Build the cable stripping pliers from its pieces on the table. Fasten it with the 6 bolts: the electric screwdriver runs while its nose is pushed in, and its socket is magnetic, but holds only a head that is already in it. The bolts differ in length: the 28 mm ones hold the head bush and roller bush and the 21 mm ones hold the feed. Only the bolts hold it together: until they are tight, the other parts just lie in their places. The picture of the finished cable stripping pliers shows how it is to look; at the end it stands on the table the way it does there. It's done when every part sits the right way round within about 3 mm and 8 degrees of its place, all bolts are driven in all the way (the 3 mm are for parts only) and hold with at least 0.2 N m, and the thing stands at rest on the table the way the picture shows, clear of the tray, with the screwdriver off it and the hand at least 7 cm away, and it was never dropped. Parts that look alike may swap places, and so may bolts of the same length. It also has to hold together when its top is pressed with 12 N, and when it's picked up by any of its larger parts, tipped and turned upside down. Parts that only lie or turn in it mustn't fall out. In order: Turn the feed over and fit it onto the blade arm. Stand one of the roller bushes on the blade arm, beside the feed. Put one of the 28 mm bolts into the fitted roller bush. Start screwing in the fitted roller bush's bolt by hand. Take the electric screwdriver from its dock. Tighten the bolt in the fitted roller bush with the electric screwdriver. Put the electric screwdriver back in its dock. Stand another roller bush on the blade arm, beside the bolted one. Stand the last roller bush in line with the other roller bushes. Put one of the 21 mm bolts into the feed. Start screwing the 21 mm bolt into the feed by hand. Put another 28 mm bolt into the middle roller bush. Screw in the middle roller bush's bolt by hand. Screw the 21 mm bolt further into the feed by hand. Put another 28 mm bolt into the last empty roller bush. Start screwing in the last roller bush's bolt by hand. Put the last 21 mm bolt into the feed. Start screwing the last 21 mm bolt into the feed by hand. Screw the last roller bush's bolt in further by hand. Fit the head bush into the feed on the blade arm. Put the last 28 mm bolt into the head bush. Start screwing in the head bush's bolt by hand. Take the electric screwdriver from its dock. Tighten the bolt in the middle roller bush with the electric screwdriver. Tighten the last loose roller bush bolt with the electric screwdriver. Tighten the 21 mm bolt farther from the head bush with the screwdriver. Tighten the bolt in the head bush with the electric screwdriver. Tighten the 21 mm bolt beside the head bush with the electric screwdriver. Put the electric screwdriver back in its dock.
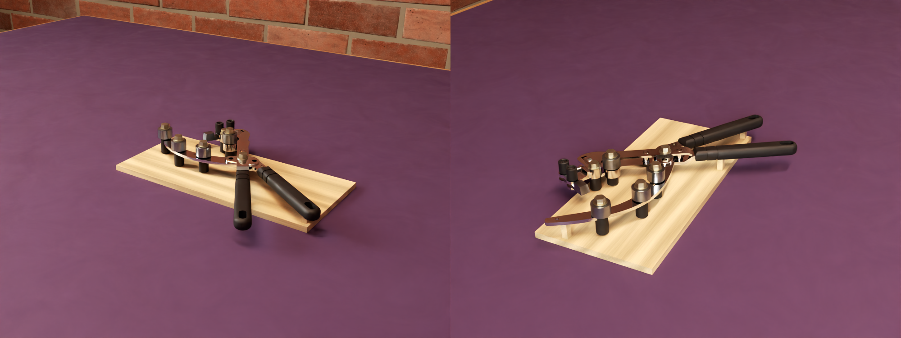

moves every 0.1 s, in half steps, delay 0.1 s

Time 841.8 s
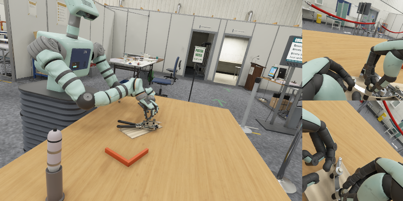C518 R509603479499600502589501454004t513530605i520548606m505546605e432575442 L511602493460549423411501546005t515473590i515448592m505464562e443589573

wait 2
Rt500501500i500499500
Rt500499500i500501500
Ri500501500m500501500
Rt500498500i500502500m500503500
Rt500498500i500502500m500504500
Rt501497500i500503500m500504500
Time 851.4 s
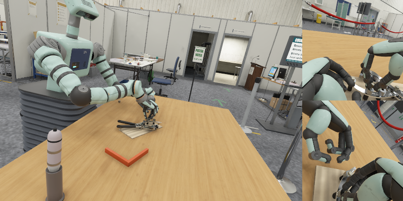C518 R509603479498600502600502493003t513531604i520546605m505548605e434565427 L511602492460549423411501546005t515473590i515448592m505464562e443589573

R499500501497574500500
R497500500497552500500
R497500500497526500500
R499500499497508500500
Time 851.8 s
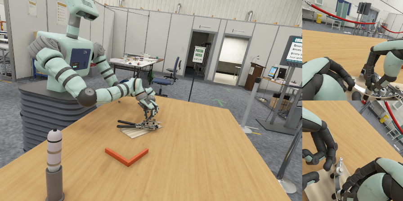C518 R509603479499600502589502454003t513531604i520546605m505548605e436569437 L511602493460549423411501546005t515473590i515448592m505464562e443589573

hold
Rt500504499
hold
R497498500
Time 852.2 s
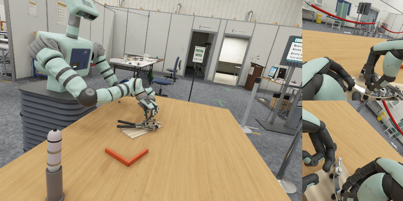C518 R509603479499600502588501453003t513531604i520546605m505548605e436569437 L511602492460549423411501546005t515473590i515448592m505464562e443589573

R496498502
hold
R496498504
hold
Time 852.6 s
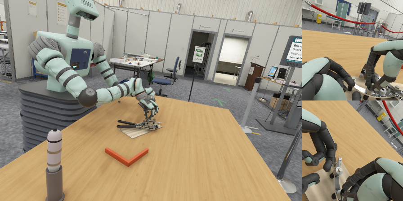C518 R509603480499600501588502453003t513532604i520546605m505548605e436569438 L511602492460549423411501546005t515473590i515448592m505464562e443589573

Rm500499500
Rt500502499i500499500
Rt500501500i500500501m500500501
Rt500499500i500501500m500501500
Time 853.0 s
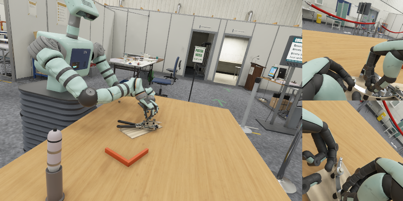C518 R509603480499600501589502453003t513532604i520546606m505548605e436569438 L511602492460549423411501546005t515473590i515448592m505464562e443589573

Rt500498500i500502500m500502500
Rt500497500i500503499m500503499
Rt500497500i500504500m500504500
Rt500497500
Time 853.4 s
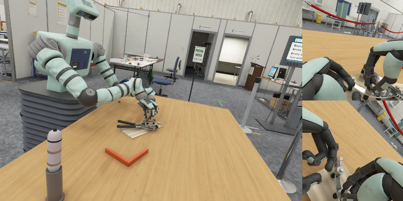C518 R509603480499600501589502454009t513529604i520549605m505551605e436569438 L511602492460549423411501546005t515473590i515448592m505464562e443589573

Ri500503500m500501500
Rt500498500i500502500
Ri500502500
hold
R499494499m500500501
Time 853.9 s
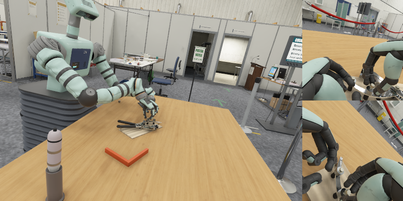C518 R509603480499600501589502454014t512526604i520552605m505553605e436569438 L511602492460549423411501546005t515473590i515448592m505464562e443589573

R499486499
R499478501
R499480501
R497486500
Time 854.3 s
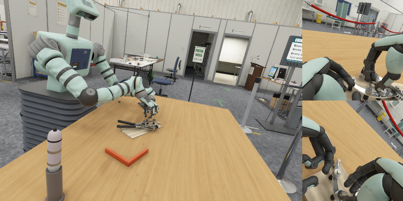C518 R509600480499600501589502454014t512526604i520553605m505553606e437568438 L511602492460549423411501546005t515473590i515448592m505464562e443589573

R496490499
hold
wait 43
R500496500
R501496499
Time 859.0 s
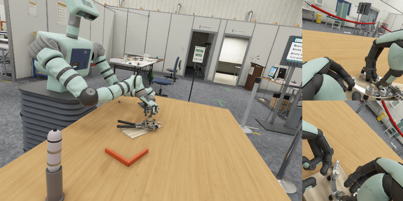C518 R509599480499600501589502454014t512526604i520553605m505553606e437568438 L511602492460549423411501546005t515473590i515448592m505464562e443589573

R501496499
R501496501
R501498501500492500500
R500498500500474500500
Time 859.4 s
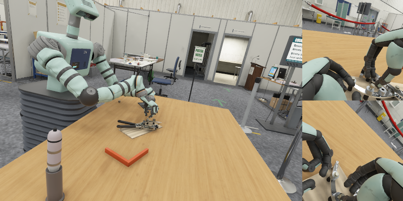C518 R510599480499600501589502454014t512526604i520553605m505553606e437567438 L511602492460549423411501546005t515473590i515448592m505464562e443589573

R499496499500452500500
R497496500501428499500
R497496500503412500500
R499496499501406501500
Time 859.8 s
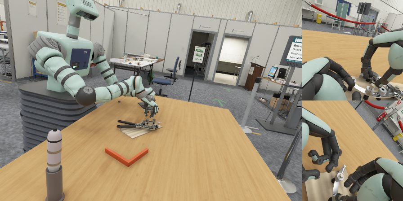C518 R510600480499600500599501488014t512526604i520553605m505553606e435565430 L511602492460549423411501546005t515473590i515448592m505464562e443589573

R499496499500404500500
R499496499503406500500
R499496499503406500500
R499494499503404500500
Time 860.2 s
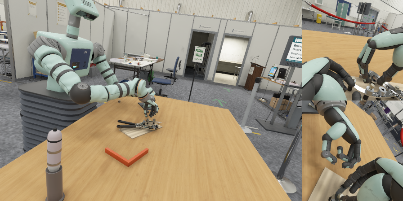C518 R511600480498600499577502563014t512526604i520553605m505553606e435558422 L511602492460549423411501546005t515473590i515448592m505464562e443589573

R499494501501404501500
R497494503501406501500
R497494503503414500500
R497496503500432500500
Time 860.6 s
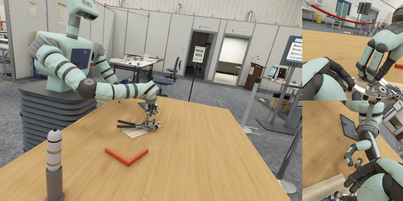C518 R511599481499600499524502597014t512526604i520553605m505553606e441555429 L511602492460549423411501546005t515473590i515448592m505464562e443589573

R497498503500454500500
R496500502500478500500
R496504499
R494510497
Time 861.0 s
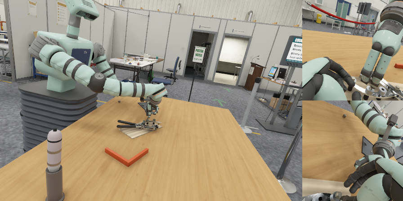C518 R511600481500600499487500599014t512526604i520553605m505553606e446551440 L511602493460549423411501546005t515473590i515448592m505464562e443589573

R494514497
R496510499
R497504500
hold
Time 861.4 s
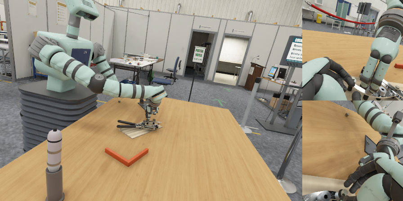C518 R511603481499600499487501599014t512526604i520553605m505553606e446552440 L511602492460549423411501546005t515473590i515448592m505464562e443589573

R497496500
Rt500501500i500498500m500498500
Rt500505500i500495500m500494500
Ri500495500
Ri500496500
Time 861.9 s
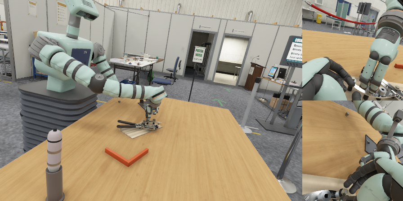C518 R511603481499600499488501599009t512528604i520550606m505549606e446552441 L511602492460549423411501546005t515473590i515448592m505464562e443589573

Rt501503499i499498499m500498499
hold
Rt501505499i499496499m500498499
R497496500500516500500
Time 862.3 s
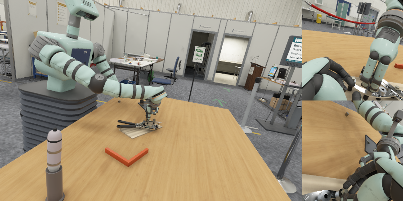C518 R511603481499600499488501599005t513530604i520549605m505546605e446552441 L511602492460549423411501546005t515473590i515448592m505464562e443589573

R497498500500536500500t500504499
R496500499500558500500
R494498497500578500500t501503499
R496498499500588500500
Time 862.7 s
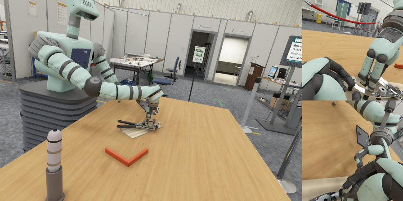C518 R511603481499600499514502599003t512531604i520548606m505545604e442556433 L511602492460549423411501546005t515473590i515448592m505464562e443589573

R497500500500590500500
R496500502501590499500
R496498502501590499500e483516489
R496500502500590500500
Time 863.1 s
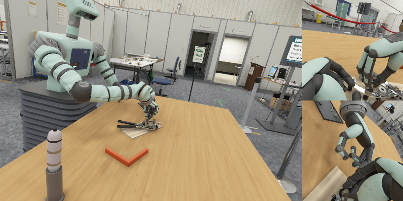C518 R511603480498600500579502561002t511532604i520548606m505545604e434560421 L511602492460549423411501546005t515473590i515448592m505464562e443589573

R497500503499592499500t502502500
R499500501499592499500m500499500
R499500501499590499500t503503500
R499500501499576499500t503503499
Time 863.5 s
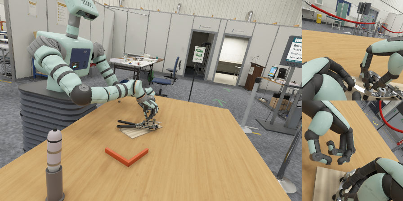C518 R510603480498600501600502497002t512531604i520547606m505545605e435565429 L511602492460549423411501546005t515473590i515448592m505464562e443589573

R496500502499556499500t502502499
R497500500497532500500i500498499m500501500
R497500500497512500500t502501500
Rt502502500m500501500
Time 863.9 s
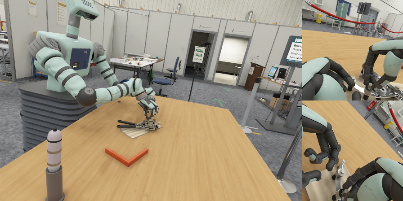C518 R510603480499600501593501462002t512532604i520547605m505544604e436567435 L511602492460549423411501546005t515473590i515448592m505464562e443589573

Ri499497499
Rm500499500
Rt502502499
Ri499498499
Rt500501500i500499500m500501500
Rt500499500i500501500
Rt500498500i500502500m500503500
Rt500497500i500502500m500503500
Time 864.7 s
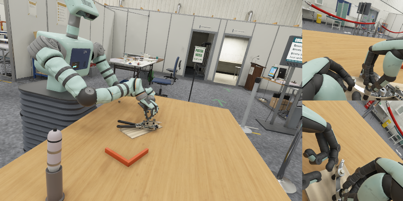C518 R510603480499600501592501462002t512532604i520548606m505545604e436567435 L511602492460549423411501546005t515473590i515448592m505464562e443589573

Rt500497500i500503500m500504500
Rt500497500i500503500m500503500
Rm500503500
R497496500500496500500t501498500i500501500m500503501
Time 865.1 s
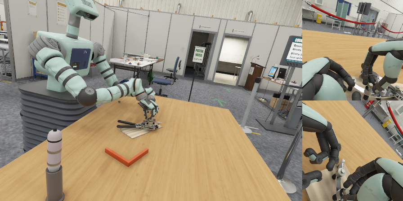C518 R510603480499600501592501462010t512528604i520552605m505549604e436567435 L511602492460549423411501546005t515473590i515448592m505464562e443589573

R497496500500480500500
R497496500500458500500
R499496499501434501500
R499496499501416501500m500501500
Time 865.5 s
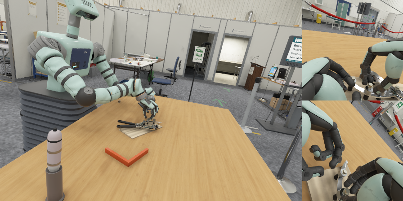C518 R510603480498600500599502484013t512527604i520552605m505551605e435565428 L511602493460549423411501546005t515473590i515448592m505464562e443589573

R499496499501410499500
R499496499503410500500
R499496499501410501500
R500496500503408500500
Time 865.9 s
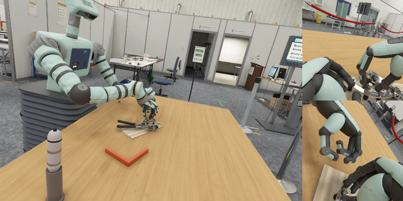C518 R510604480498600499587502550013t513527604i520552605m505552605e434559421 L511602492460549423411501546005t515473590i515448592m505464562e443589573

R500494500503408500500
R500494500503410500500
R499494501501410501500
R499494501500414500500
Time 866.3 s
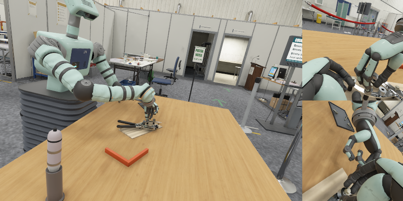C518 R511604480499600499535502594013t513527604i520552605m505552605e440556429 L511602492460549423411501546005t515473590i515448592m505464562e443589573

R497494503500430500500
R496496504500450500500
R497496503500474500500
hold
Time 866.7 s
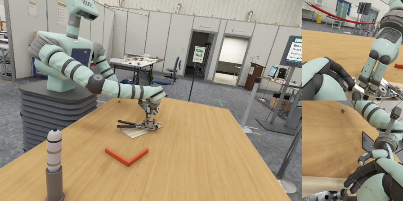C518 R511603481499600499490501600013t513527604i520552605m505552605e446552439 L512602492460549423411501546005t515473590i515448592m505464562e443589573

R496496499
Rt500502500i500496500m501497500
Rt500504500i500495500m501496500
Rm500496500
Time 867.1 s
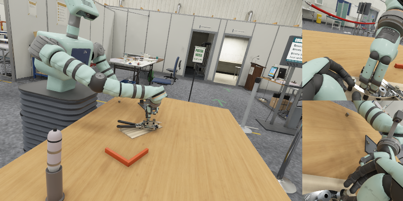C518 R511603481499600499487501599011t513527604i520551606m505551605e446551441 L511602492460549423411501546005t515473590i515448592m505464562e443589573

Rt500503500m500497500
Rt500501500i499498500m500499500
Rt500502499i499498499m500499499
R497496500500504500500t500504499i499497499m500498499
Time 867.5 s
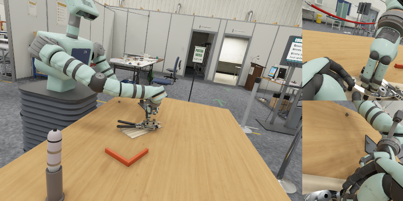C518 R511603481499600499487501599006t513529604i520548606m506548605e446551441 L511602492460549423411501546005t515473590i515448592m505464562e443589573

R497496500500522500500
R497498500500542500500
R497498497500564500500
R496498496500584500500
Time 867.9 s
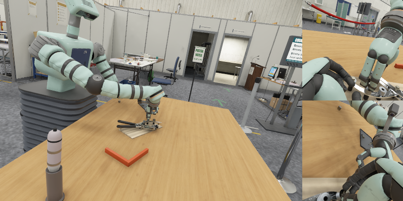C518 R511603481499600499511502599004t512531604i520546605m506547605e442555431 L511602493460549423411501546005t515473590i515448592m505464562e443589573

R496498499500590500500
R494498500501590499500
R496500502501590499500
R496500502501592499500
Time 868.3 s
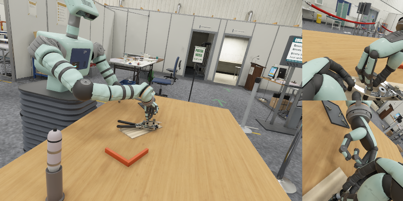C518 R511603480498600499565502576004t512531604i520546605m506547605e436556421 L511602492460549423411501546005t515473590i515448592m505464562e443589573

R497500503500592500500
R497500503500590500500
R497500503499590499500i500499500
R499498501499588499500
